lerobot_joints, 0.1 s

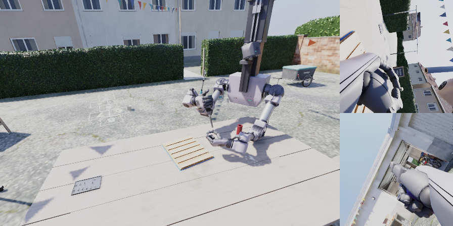R joints 56 -3 82 92 -71 50, 614 14 439, -49 83 28, 87 47 12, 0, tips 65 96 80, 21 37 69, 5 33 65, -11 31 63, -28 43 73. L joints 30 -6 84 84 -66 51, 615 -24 179, -22 -88 42, -89 35 28, 0, tips 16 -41 108, 21 -52 109, 5 -44 67, -12 -41 59, -28 -39 53. Torso joints 292. Base. Camera 1437 419 734, -66 -63 -41, -68 73 -5
{"right_j1.pos": 56.3, "right_j2.pos": -3.4, "right_j3.pos": 82.1, "right_j4.pos": 92.3, "right_j5.pos": -71.3, "right_j6.pos": 50.5, "right_grip.pos": 0, "right_thumb_x.pos": 65.0, "right_thumb_y.pos": 95.5, "right_thumb_z.pos": 79.8, "right_index_x.pos": 21.0, "right_index_y.pos": 36.7, "right_index_z.pos": 69.3, "right_middle_x.pos": 5.0, "right_middle_y.pos": 32.7, "right_middle_z.pos": 64.6, "right_ring_x.pos": -10.6, "right_ring_y.pos": 31.4, "right_ring_z.pos": 63.1, "right_little_x.pos": -28.0, "right_little_y.pos": 43.4, "right_little_z.pos": 72.8, "left_j1.pos": 30.1, "left_j2.pos": -6.1, "left_j3.pos": 84.0, "left_j4.pos": 84.0, "left_j5.pos": -65.8, "left_j6.pos": 51.1, "left_grip.pos": 0, "left_thumb_x.pos": 15.8, "left_thumb_y.pos": -41.0, "left_thumb_z.pos": 107.7, "left_index_x.pos": 21.3, "left_index_y.pos": -51.6, "left_index_z.pos": 108.6, "left_middle_x.pos": 5.0, "left_middle_y.pos": -44.3, "left_middle_z.pos": 66.7, "left_ring_x.pos": -11.6, "left_ring_y.pos": -41.5, "left_ring_z.pos": 59.5, "left_little_x.pos": -27.5, "left_little_y.pos": -39.4, "left_little_z.pos": 53.5, "t1.pos": 291.6, "forward.pos": 0.0, "left.pos": 0.0, "turn_left.pos": 0.0}

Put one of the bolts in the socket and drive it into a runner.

{"right_j1.pos": 53.6, "right_j2.pos": -4.3, "right_j3.pos": 85.5, "right_j4.pos": 91.2, "right_j5.pos": -78.9, "right_j6.pos": 50.0, "right_grip.pos": 0, "right_thumb_x.pos": 64.4, "right_thumb_y.pos": 95.8, "right_thumb_z.pos": 79.9, "right_index_x.pos": 21.0, "right_index_y.pos": 38.8, "right_index_z.pos": 64.5, "right_middle_x.pos": 5.0, "right_middle_y.pos": 37.3, "right_middle_z.pos": 59.0, "right_ring_x.pos": -10.6, "right_ring_y.pos": 34.1, "right_ring_z.pos": 59.3, "right_little_x.pos": -28.3, "right_little_y.pos": 43.8, "right_little_z.pos": 71.4, "left_j1.pos": 29.9, "left_j2.pos": -4.6, "left_j3.pos": 84.0, "left_j4.pos": 81.2, "left_j5.pos": -71.1, "left_j6.pos": 49.7, "left_grip.pos": 0, "left_thumb_x.pos": 16.5, "left_thumb_y.pos": -43.0, "left_thumb_z.pos": 107.5, "left_index_x.pos": 21.3, "left_index_y.pos": -47.8, "left_index_z.pos": 106.0, "left_middle_x.pos": 5.0, "left_middle_y.pos": -44.3, "left_middle_z.pos": 66.3, "left_ring_x.pos": -11.7, "left_ring_y.pos": -41.5, "left_ring_z.pos": 59.5, "left_little_x.pos": -27.6, "left_little_y.pos": -39.4, "left_little_z.pos": 53.5, "t1.pos": 291.7, "forward.pos": 0.1, "left.pos": 0.0, "turn_left.pos": 0.0}
